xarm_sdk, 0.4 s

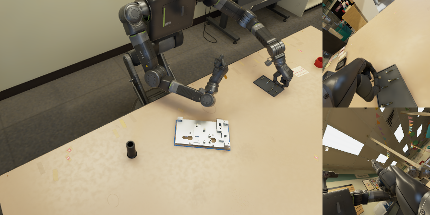R 375 42 256, -87 28 40, 48 65 58, 0, tips 67 94 79, 22 43 80, 5 36 75, -11 32 71, -28 41 75. L 576 391 24, -3 -1 -100, -97 -24 3, 0, tips 18 -38 106, 20 -52 108, 6 -44 69, -10 -41 62, -21 -40 56. Base. Camera 1072 -720 1057, -54 35 -77, 54 84 0
right.set_servo_cartesian([375.0, 41.5, 256.3, 55.3, -44.7, -81.7])
right.set_gripper_position(0)
right.move_thumb(67.1, 94.2, 79.0)
right.move_index(21.6, 42.6, 80.2)
right.move_middle(4.9, 36.0, 75.0)
right.move_ring(-11.2, 31.7, 70.9)
right.move_little(-28.1, 40.7, 74.8)
left.set_servo_cartesian([576.0, 390.9, 24.1, 178.3, -0.1, -76.0])
left.set_gripper_position(0)
left.move_thumb(17.8, -37.7, 106.0)
left.move_index(19.6, -51.6, 107.9)
left.move_middle(6.1, -43.8, 69.2)
left.move_ring(-10.3, -41.3, 61.9)
left.move_little(-21.0, -40.3, 56.0)
base.move(0.0, 0.0, 0.0)

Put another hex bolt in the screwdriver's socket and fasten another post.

right.set_servo_cartesian([376.1, 44.6, 258.7, 53.0, -44.6, -83.4])
right.move_thumb(64.3, 95.6, 80.0)
right.move_index(22.3, 41.9, 75.5)
right.move_middle(5.1, 37.1, 68.6)
right.move_ring(-11.2, 33.0, 66.3)
right.move_little(-28.3, 41.2, 72.5)
left.set_servo_cartesian([568.1, 377.9, 29.4, 178.1, -2.2, -76.5])
left.move_thumb(18.3, -38.8, 105.7)
left.move_index(19.9, -49.7, 106.7)
left.move_middle(6.1, -43.7, 68.9)
left.move_ring(-10.3, -41.3, 61.8)
left.move_little(-21.1, -40.1, 55.3)
